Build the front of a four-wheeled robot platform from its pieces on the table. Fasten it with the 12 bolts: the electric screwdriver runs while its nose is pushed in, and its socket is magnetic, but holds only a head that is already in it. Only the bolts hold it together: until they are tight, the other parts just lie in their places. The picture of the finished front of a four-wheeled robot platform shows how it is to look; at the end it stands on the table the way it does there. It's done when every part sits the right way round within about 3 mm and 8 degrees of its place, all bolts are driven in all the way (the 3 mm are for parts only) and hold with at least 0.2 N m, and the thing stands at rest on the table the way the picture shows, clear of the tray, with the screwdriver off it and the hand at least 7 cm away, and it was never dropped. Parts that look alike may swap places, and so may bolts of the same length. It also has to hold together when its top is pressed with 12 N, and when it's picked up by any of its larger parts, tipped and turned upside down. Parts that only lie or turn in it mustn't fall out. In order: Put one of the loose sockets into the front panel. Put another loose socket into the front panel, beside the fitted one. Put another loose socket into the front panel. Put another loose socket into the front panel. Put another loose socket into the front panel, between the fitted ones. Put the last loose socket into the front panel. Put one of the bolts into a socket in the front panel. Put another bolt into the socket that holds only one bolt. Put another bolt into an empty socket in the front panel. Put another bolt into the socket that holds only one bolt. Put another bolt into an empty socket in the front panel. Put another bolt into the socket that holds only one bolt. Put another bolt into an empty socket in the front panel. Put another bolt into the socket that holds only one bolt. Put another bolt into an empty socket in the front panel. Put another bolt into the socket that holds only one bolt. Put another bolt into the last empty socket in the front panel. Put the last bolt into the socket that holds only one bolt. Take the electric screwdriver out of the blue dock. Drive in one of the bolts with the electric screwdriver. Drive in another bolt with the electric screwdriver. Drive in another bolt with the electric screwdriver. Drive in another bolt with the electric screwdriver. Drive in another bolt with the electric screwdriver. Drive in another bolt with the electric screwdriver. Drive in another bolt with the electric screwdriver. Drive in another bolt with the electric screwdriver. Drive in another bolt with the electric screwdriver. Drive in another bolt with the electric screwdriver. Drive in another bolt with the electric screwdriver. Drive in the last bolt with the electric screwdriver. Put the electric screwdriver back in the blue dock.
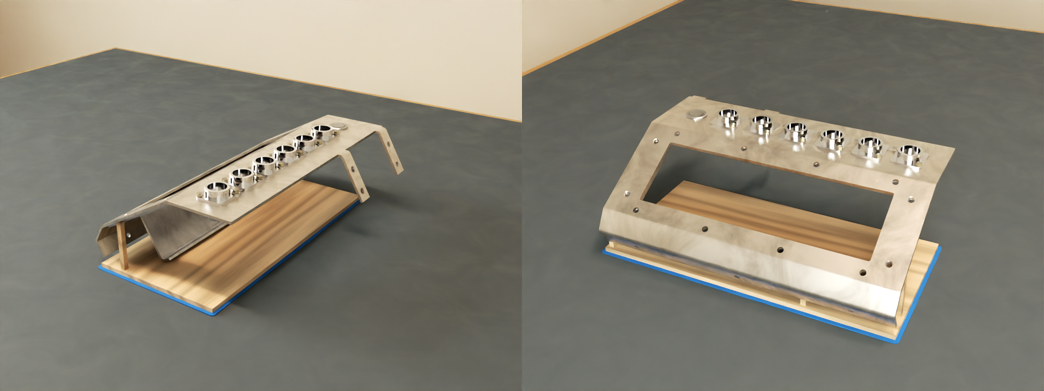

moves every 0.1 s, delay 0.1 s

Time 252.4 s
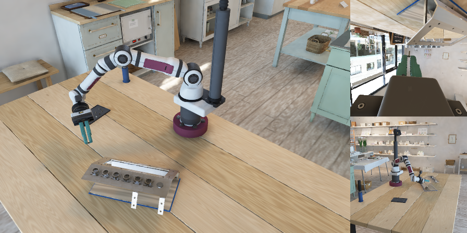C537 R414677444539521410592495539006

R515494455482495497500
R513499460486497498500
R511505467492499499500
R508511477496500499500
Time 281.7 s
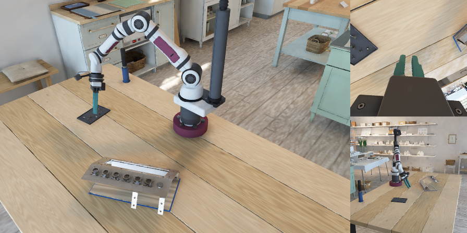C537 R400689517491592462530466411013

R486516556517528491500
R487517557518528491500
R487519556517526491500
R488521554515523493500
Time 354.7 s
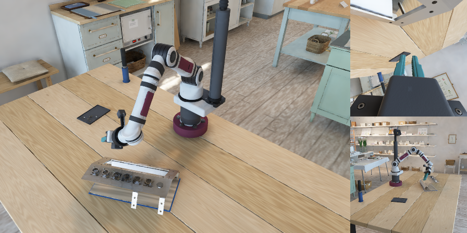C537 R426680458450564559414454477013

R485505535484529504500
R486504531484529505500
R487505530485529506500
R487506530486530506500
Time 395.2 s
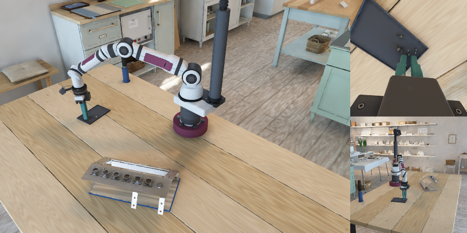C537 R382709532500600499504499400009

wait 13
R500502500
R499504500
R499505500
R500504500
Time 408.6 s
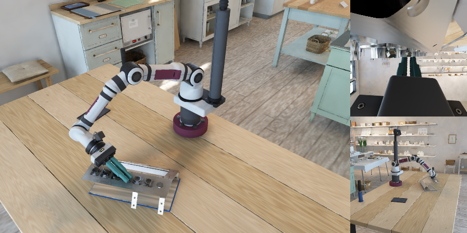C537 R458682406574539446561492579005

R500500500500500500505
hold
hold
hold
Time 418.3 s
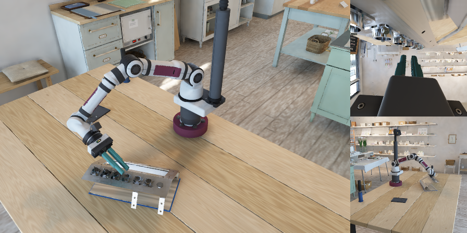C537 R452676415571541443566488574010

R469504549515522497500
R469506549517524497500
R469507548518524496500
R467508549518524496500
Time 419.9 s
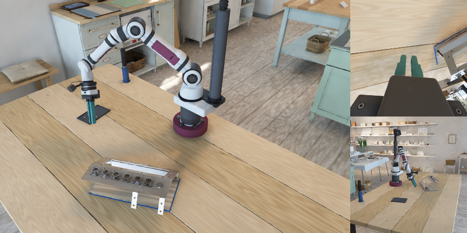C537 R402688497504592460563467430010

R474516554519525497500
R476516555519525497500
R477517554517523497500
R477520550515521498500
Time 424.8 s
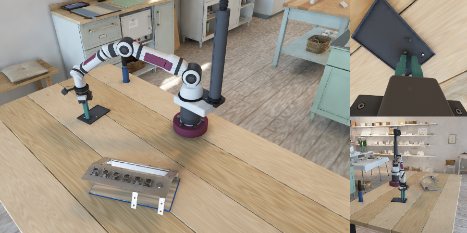C537 R383711535500600499513499401010

R500502500
R500502500
R500502500
R500502500
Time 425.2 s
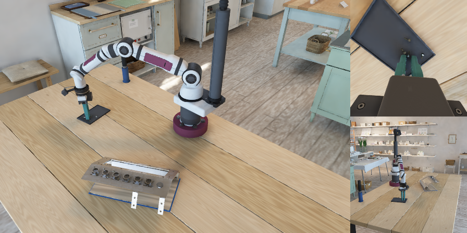C537 R383712535500600499513499401010

R501503499
R501503499500500500496
R500500500
hold
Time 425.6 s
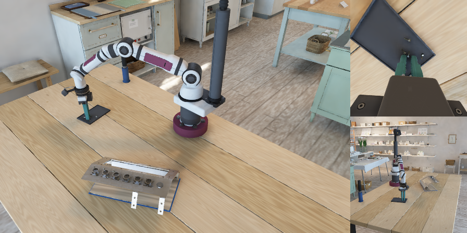C537 R383712535500600500513500401006

hold
hold
hold
R500500500500500500507
R500500500500500500505
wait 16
R501494498
R502483496
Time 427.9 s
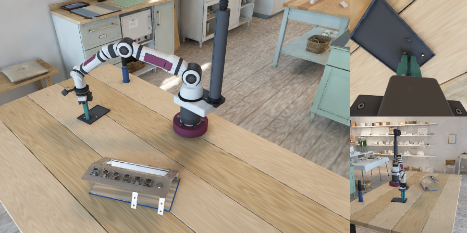C537 R384711535500600499513499401005

R507474486498499502500
R515471471495497505500
R520471458492494508500
R522473451488491510500
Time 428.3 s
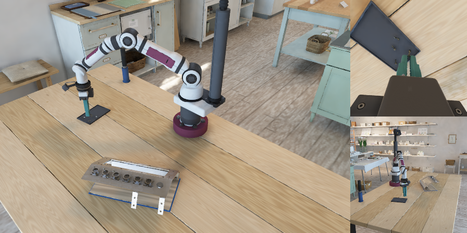C537 R389700525492599494517495402005

R522477450486490511500
R520481452485490512500
R519484456486491512500
R519487460487492511500
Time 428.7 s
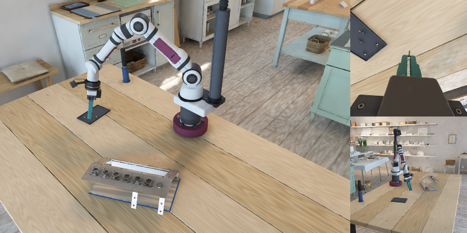C537 R397691505477594474532482407005

R519490464488492510500
R517491466489492510500
R515492468490493509500
R516492469490493508500
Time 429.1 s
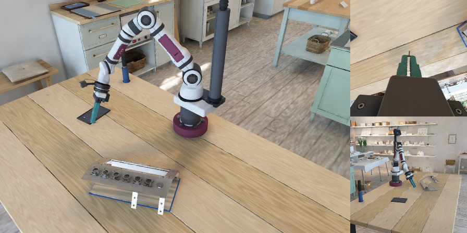C537 R404688491467585458544475414005

R517493469490493509500
R517494468490493509500
R518494466489493510500
R521494464488493510500
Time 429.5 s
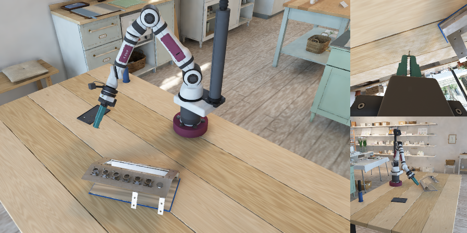C537 R412685478462574444556470422005

R523493461488492511500
R524491458487491512500
R526489456486490513500
R530488454485489515500
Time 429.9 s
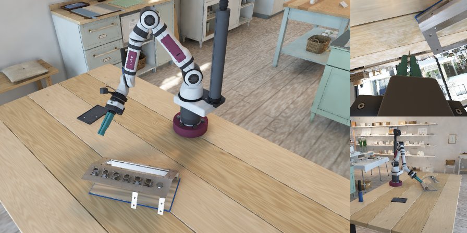C537 R422681462458556429569469435005

R531489451484489515500
R530489449484489515500
R530489449484489515500
R530489450484489515500
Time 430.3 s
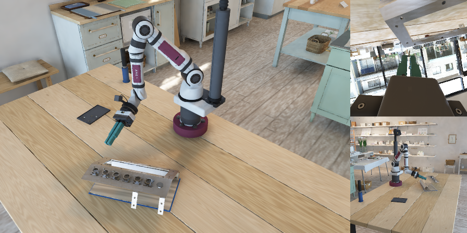C537 R434677441460531414584474452005

R529490452485490514500
R529492452487491512500
R526497456490493509500
R521504464493495506500
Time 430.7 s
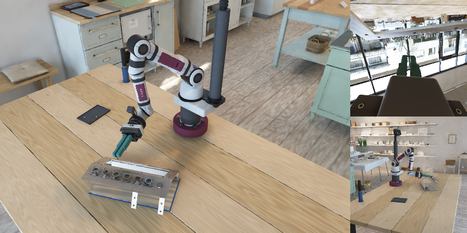C537 R446674422468509406592482466005

R514511476
R507515488499499501500
R503514496
hold
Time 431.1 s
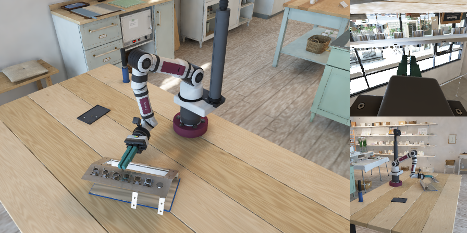C537 R450679416470505405594483469005

hold
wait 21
R501501499
R502502498
R503503497
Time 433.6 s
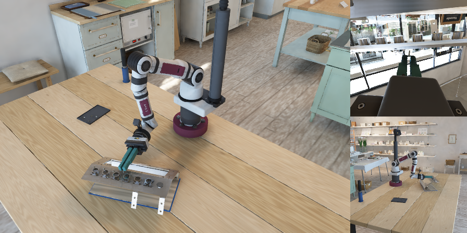C537 R450679415470506405594483469005

R502503498
R502503499
R501502500
R501502500
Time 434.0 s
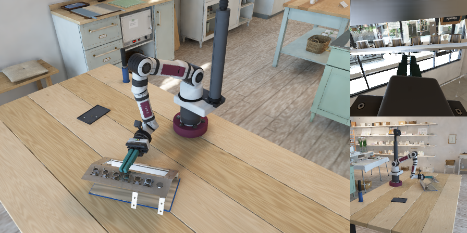C537 R451681415470506405594483469005

hold
R501501500
R500501500
hold
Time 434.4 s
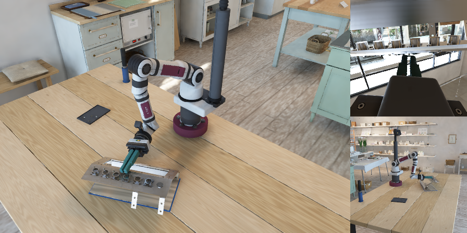C537 R451681415470506405594483469005

hold
hold
R500500500500500500514
R500500500500500500505
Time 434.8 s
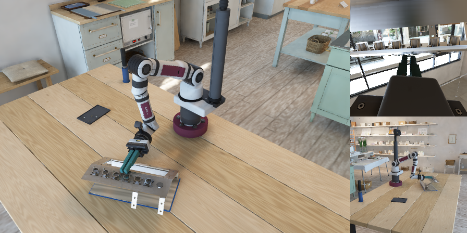C537 R451681415470506405594483469005

hold
hold
hold
hold
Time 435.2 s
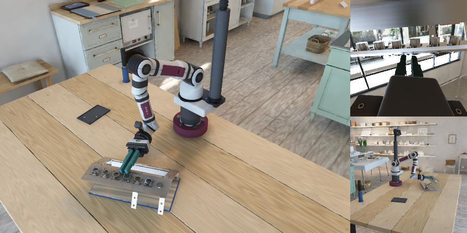C537 R451681415470506405594483469010

hold
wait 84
R500494503
R499485509
R493484521502500499500
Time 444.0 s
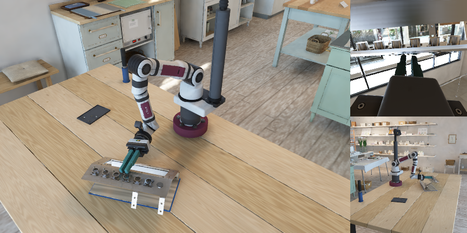C537 R451680416470506405594483469010

R485489533505500498500
R479496540509501496500
R474502543513501495503
R472506545516502494500
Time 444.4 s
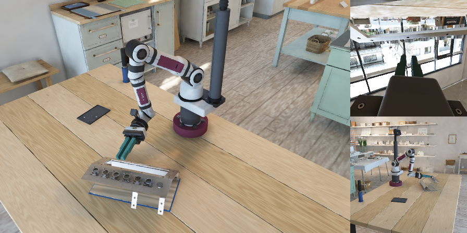C537 R445676429469516406593482467010

R471508546517502493500
R472509546518502492500
R472510547519502492500
R472511548519503492500
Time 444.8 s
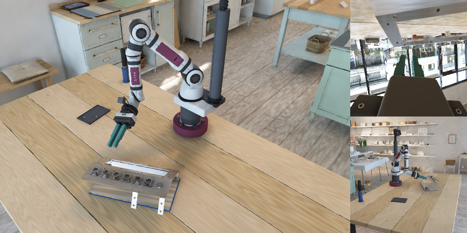C537 R433679448471540413590481461013

R472511549519503493500
R471510549519503493500
R470509549519502493500
R470508548519502493500
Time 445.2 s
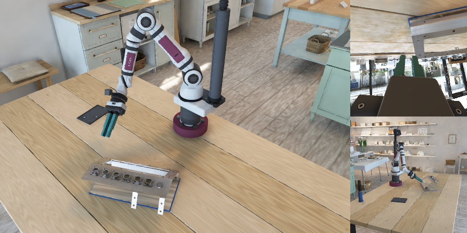C537 R422683468474563427587482454013

R471507547519503493500
R471507546518503494500
R471508548518503494500
R471510549518502493500
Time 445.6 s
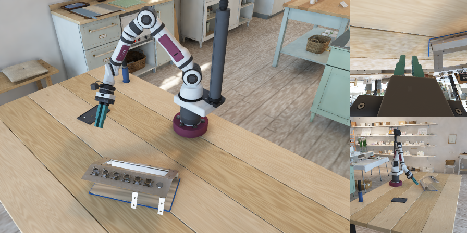C537 R410686487480581444585486448013

R471511549519502493500
R473512549519503493500
R474513549519503494500
R476515550519502494500
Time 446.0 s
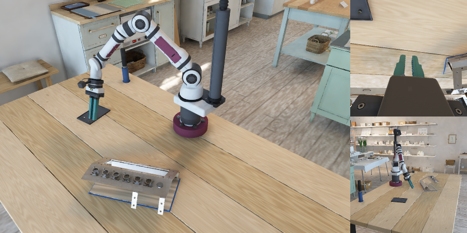C537 R399690507488593467582490443013

R476515551519502493500
R478517549517502494500
R480519545515502495500
R483522537512501497500
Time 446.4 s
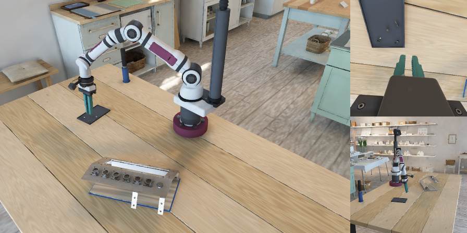C537 R390697526497599489580496440013

R487524528508501498500
R492524518
R496521509
R498515503502500501500
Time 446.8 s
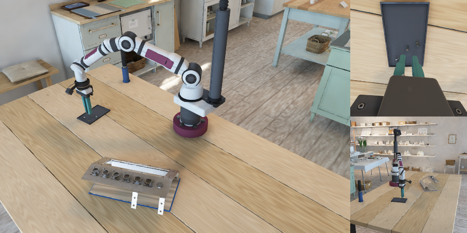C537 R385707537500600498579499439013

hold
hold
R500500500500500500500
hold
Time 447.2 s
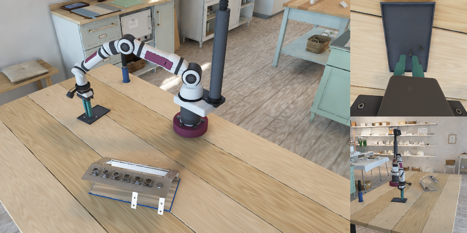C537 R385709537500600499579500439013

R500500500
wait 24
R501503500
R502506500500501500500
R502506500
R501505500
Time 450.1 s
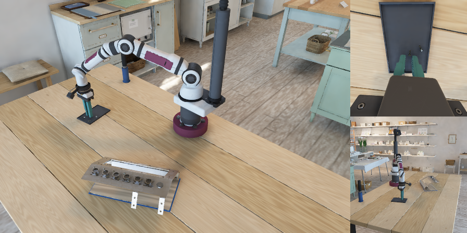C537 R386711537500600499579500438013

R500505499
R500504499
R500503499
R500500500
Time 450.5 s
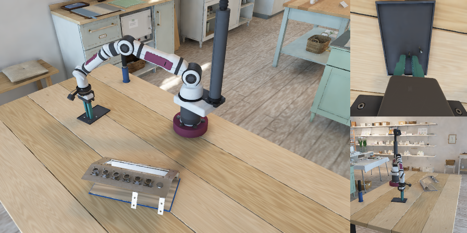C537 R386712537500600499579500438013

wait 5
R500500500500500500493
hold
hold
hold
hold
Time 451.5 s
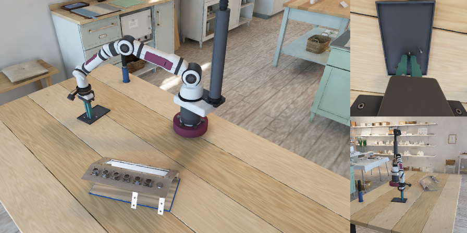C537 R386712537500600499579500438006

hold
R500500500500500500497
hold
hold
R500500500500500500505
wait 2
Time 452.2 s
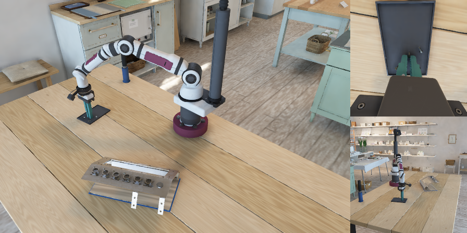C537 R386712537500600499579500438006

hold
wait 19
R501496498
R502486495
R505476489498499500500
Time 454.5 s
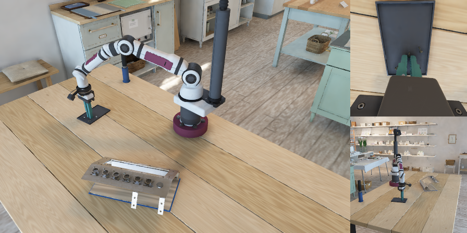C537 R386711536499600499579500438006

R510471476496497499500
R515472464494494498500
R521474456491490498500
R525477452487487497500
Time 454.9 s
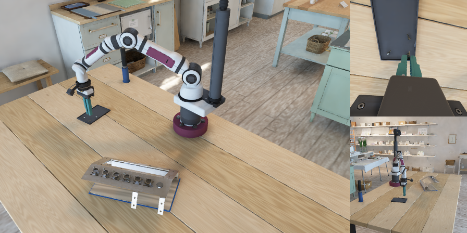C537 R391700525500600494582497443006

R527480450485486497500
R528482450484485497500
R528485449485485497500
R528487448485485497500
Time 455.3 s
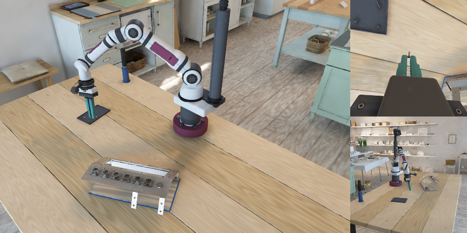C537 R402691505505597475592485463006

R529489449484485497500
R530490450484485497500
R531490450484485497500
R532490450485485497500
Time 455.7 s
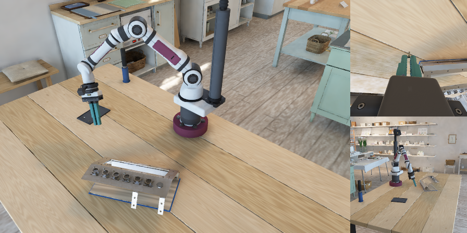C537 R414687484516590459596477487006

R532490451485486497500
R532491452484485497500
R532491452484485497500
R531491451484485497500
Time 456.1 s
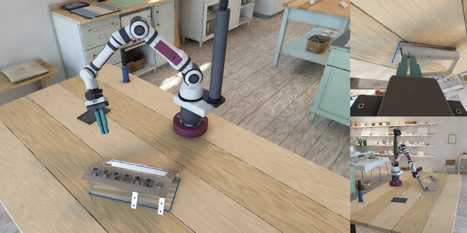C537 R427683464528579446596474512006

R531492450485485497500
R531493451485486497500
R532494452484486498500
R532494452484486498500
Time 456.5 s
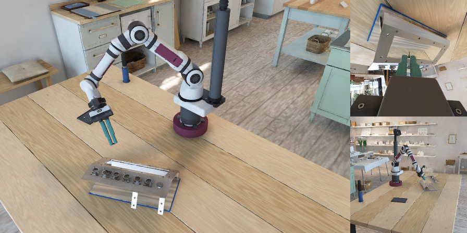C537 R440680444543566439590476537006

R530494453485485498500
R530492453485485497500
R531491453485486497500
R531492454486488498500
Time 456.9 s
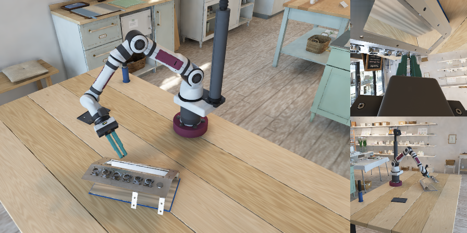C537 R453677425558552438579483559006

R529495457488490498500
R525499462490492498500
R519505469494495499500
R513510476497498500500
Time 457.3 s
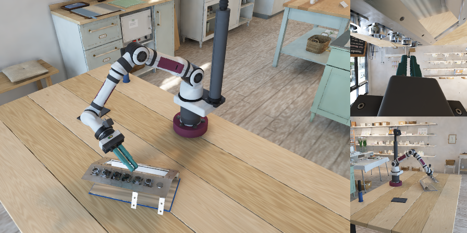C537 R465675408568541440569491572006

R507514485
R502514493499501500500
R500508498
R500503499
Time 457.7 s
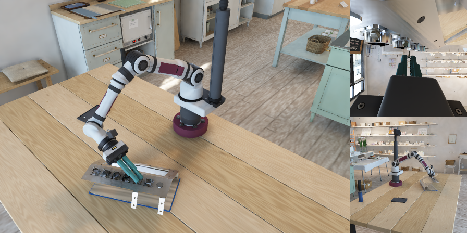C537 R467680403569540440568492572006

hold
hold
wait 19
R500500501
R501501502
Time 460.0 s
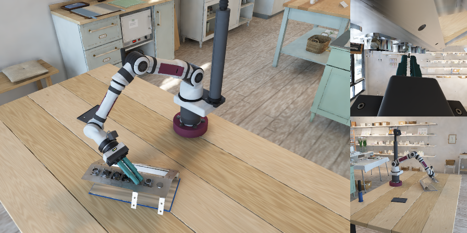C537 R467681403569540439569492572006

hold
R500502501
R500502501
R500502500
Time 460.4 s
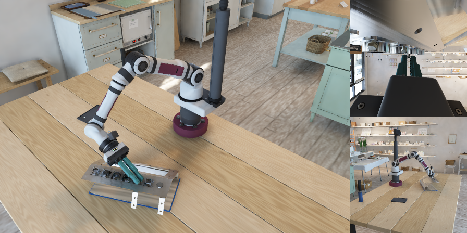C537 R467681404569540439569492572006

R500502500
R500502500
hold
R500501500
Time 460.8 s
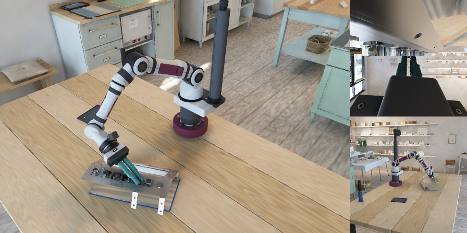C537 R467682404569540439569492572006

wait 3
R500500500500500500514
R500500500500500500504
hold
hold
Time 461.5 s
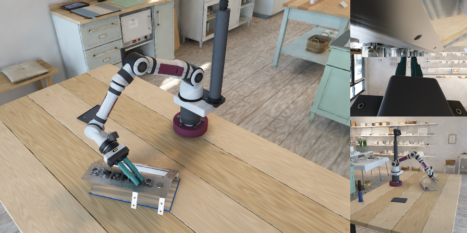C537 R467682404569540439569492572019

hold
hold
hold
hold
